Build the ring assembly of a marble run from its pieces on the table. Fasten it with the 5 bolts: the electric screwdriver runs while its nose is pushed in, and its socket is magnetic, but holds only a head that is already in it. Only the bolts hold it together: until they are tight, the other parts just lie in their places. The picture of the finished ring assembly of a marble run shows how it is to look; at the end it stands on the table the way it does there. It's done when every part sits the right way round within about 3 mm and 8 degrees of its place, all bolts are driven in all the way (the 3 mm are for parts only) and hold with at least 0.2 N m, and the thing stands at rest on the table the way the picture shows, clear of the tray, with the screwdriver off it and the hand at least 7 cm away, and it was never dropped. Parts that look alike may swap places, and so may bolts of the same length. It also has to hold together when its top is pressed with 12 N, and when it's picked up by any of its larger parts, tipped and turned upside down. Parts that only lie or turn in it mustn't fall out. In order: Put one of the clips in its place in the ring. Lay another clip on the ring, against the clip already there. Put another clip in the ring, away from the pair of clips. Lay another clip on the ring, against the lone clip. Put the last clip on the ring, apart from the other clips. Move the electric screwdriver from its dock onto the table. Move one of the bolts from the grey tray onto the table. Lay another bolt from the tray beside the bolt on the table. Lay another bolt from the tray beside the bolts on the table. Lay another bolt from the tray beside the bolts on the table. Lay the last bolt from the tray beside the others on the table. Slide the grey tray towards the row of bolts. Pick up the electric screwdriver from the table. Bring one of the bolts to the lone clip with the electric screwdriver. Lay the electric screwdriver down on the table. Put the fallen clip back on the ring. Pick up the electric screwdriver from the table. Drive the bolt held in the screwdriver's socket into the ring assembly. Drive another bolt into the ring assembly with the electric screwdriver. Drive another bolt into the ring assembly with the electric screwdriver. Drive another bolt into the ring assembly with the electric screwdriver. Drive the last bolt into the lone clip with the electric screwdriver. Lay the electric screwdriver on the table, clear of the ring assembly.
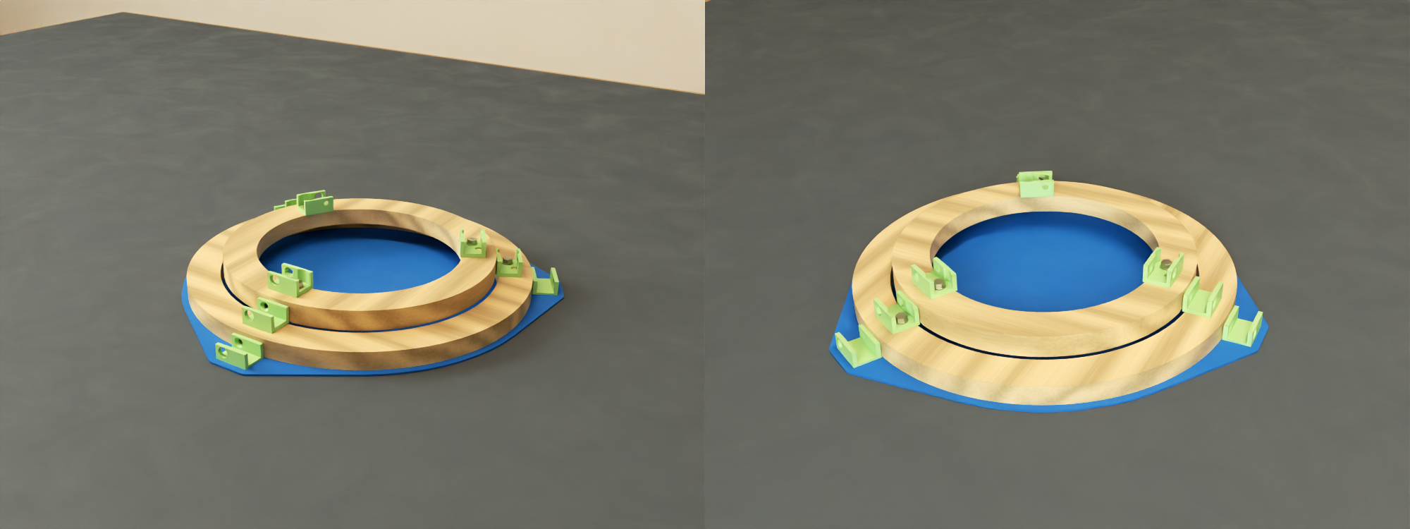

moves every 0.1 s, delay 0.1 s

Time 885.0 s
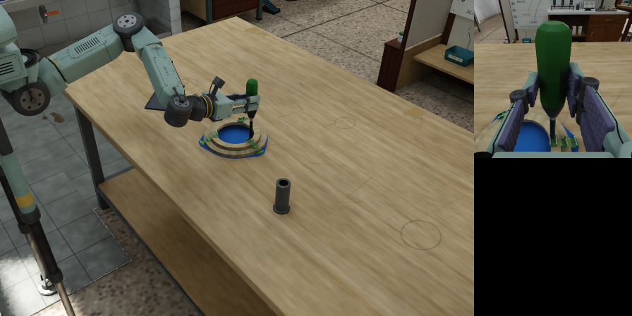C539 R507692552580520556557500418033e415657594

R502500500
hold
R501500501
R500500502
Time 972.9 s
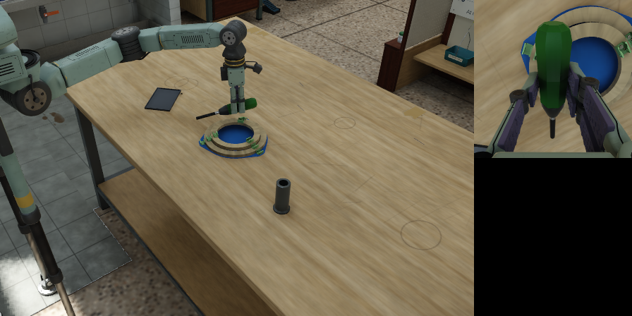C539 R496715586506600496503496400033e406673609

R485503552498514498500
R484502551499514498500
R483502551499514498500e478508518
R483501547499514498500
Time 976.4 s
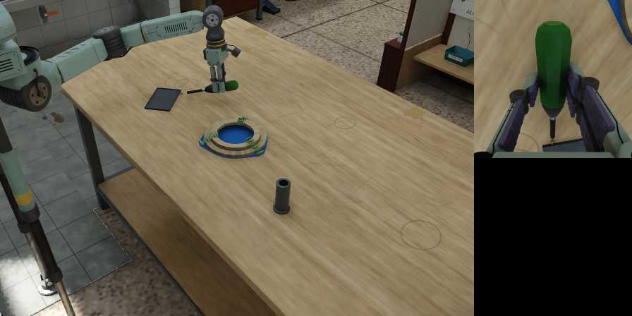C539 R482721624509599489468492406033e388679622

R491503503
R491502503
R492501502
R494501501
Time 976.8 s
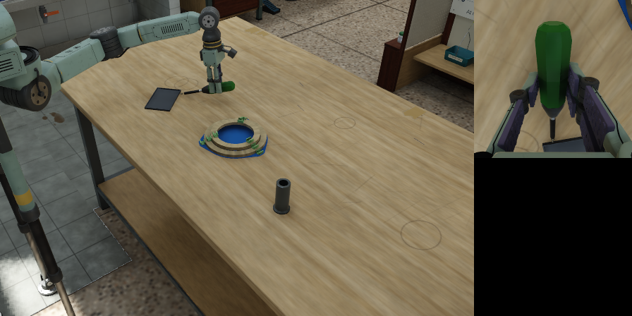C539 R479722625509599489468492406033e385680624

hold
R498500500
R499499500
hold
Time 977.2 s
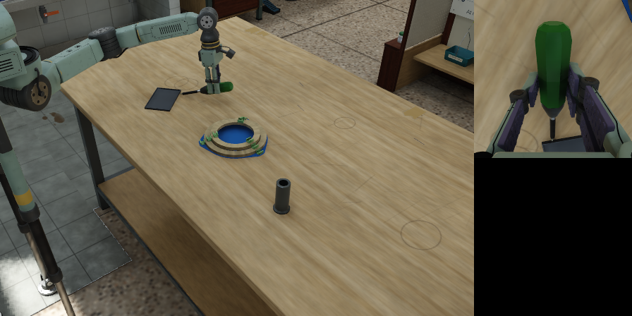C539 R478723625509599489468492406033e384680625

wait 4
R500500500
hold
R500500500
hold
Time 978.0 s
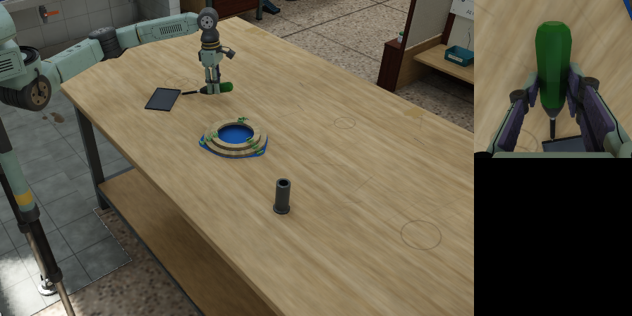C539 R478723625508599489468492406033e384680625

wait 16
R500500501
hold
R499500502
R498500501
R497500501
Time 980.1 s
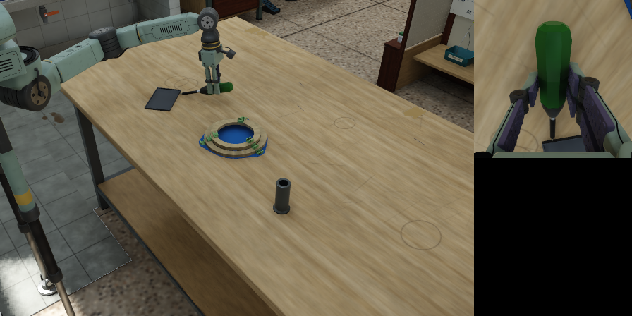C539 R478723626508599489468492406033e384680625

hold
R498500501
hold
hold
R499500501500500499500
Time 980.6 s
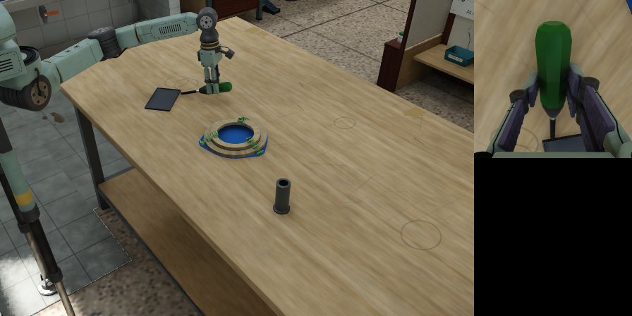C539 R477723626508599489468492406033e383680625

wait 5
R500500500
R502499500
R504498498
R508496497
R511494495
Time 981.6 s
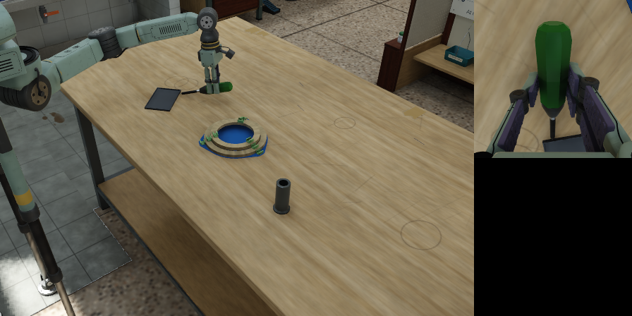C539 R478723625509599489468492406033e384680624

R511494495
R509496497
R505497499
R502498500
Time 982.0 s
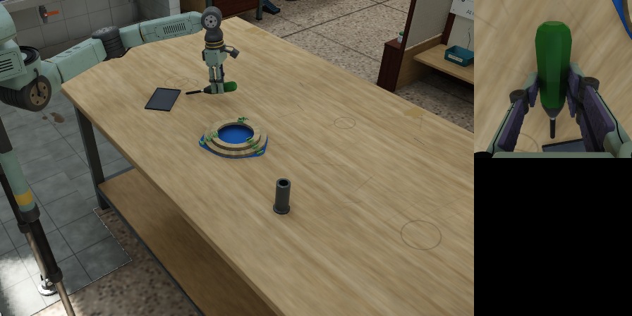C539 R482722624509599489468492406033e388679622

hold
hold
hold
hold
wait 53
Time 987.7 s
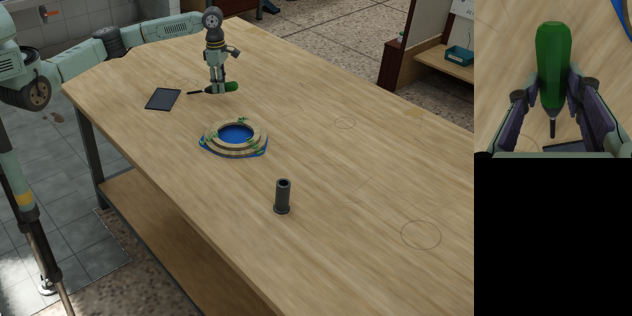C539 R482721624509599489468492406033e388679622

hold
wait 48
R500497500
R500494500
R500490499
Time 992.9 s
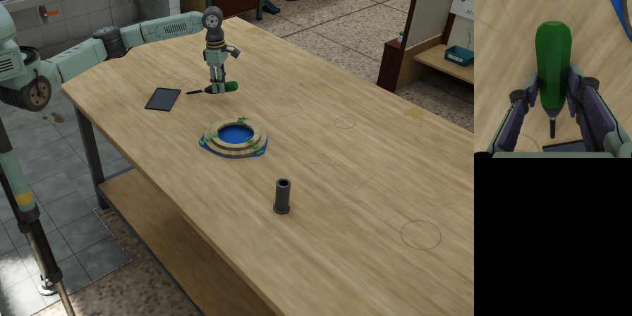C539 R482721624509599489468492406033e388678622

R500486499
R500484500
R500483500
R500486500
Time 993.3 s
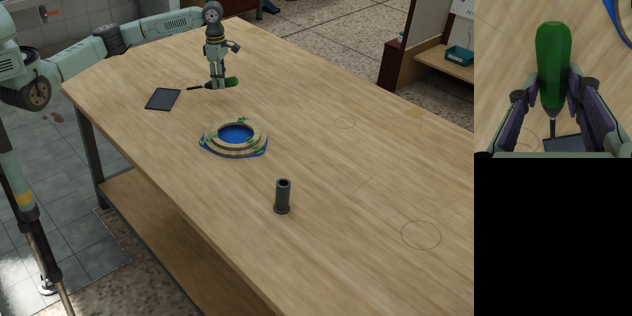C539 R482715624509599489468492406033e389675622

R500489500
R499494500
hold
R500498500
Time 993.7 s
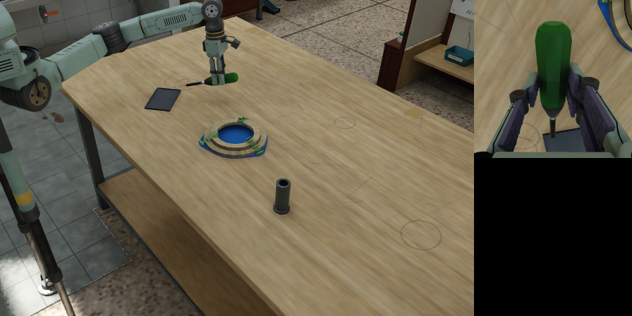C539 R482713624509599489468492406033e389674622

hold
hold
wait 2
B496500500
B485500500
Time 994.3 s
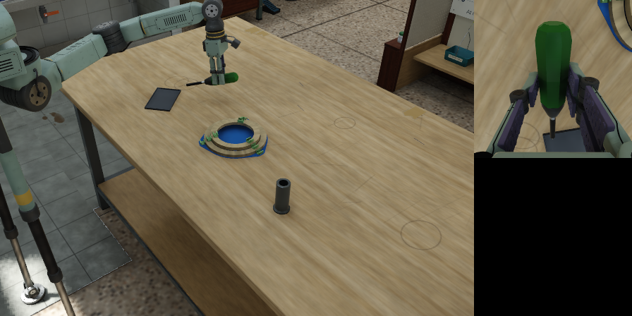C539 R482713624509599489468492406033e389674621

B469501500
B456501500
B454501500
B462500500
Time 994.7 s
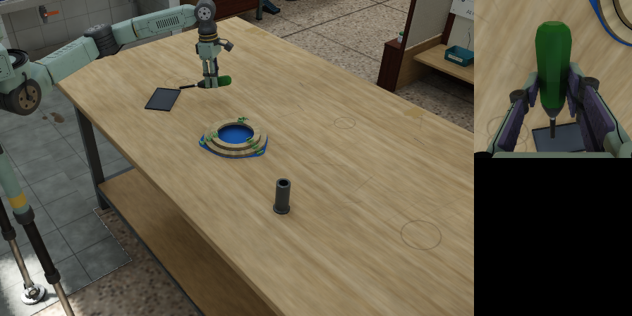C539 R472712616509599489468492406033e377674612

B479500500
hold
hold
hold
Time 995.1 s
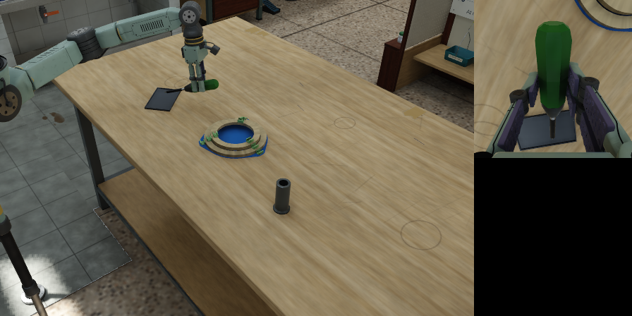C539 R466713611509599489468493406033e373674609

hold
hold
hold
hold
